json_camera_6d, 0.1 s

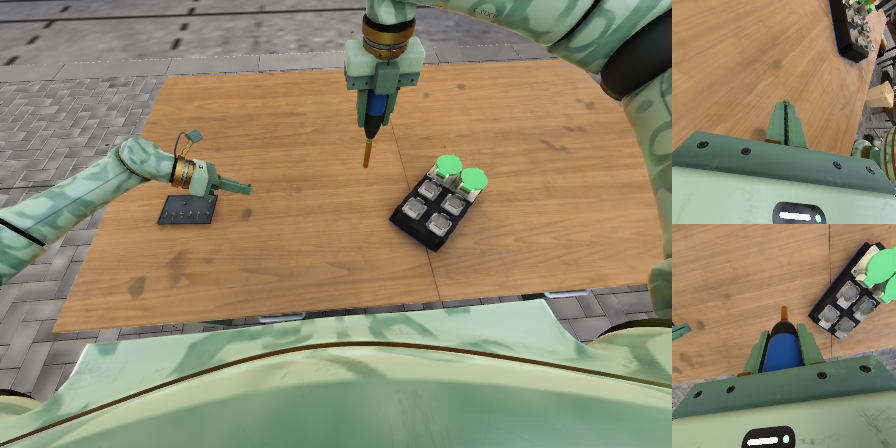R 71 -203 430, 1 44 90, 100 -8 3, 36. L -235 -90 581, 76 17 63, 47 52 -71, 3. Base. Camera 563, 0 -45 -89
{"right": {"position": [0.071, -0.203, 0.430], "rotation": [-0.088, -0.895, 0.438, 0.996, -0.083, 0.031], "gripper": 0.036}, "left": {"position": [-0.235, -0.090, 0.581], "rotation": [0.452, -0.834, -0.316, 0.475, 0.525, -0.706], "gripper": 0.003}, "base": [0.000, 0.000, 0.000]}

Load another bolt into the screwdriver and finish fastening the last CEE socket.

{"right": {"position": [0.022, -0.196, 0.419], "rotation": [-0.090, -0.896, 0.435, 0.996, -0.082, 0.035], "gripper": 0.026}, "left": {"position": [-0.186, -0.092, 0.575], "rotation": [0.382, -0.754, -0.535, 0.319, 0.650, -0.690], "gripper": 0.000}, "base": [0.000, 0.000, 0.000]}
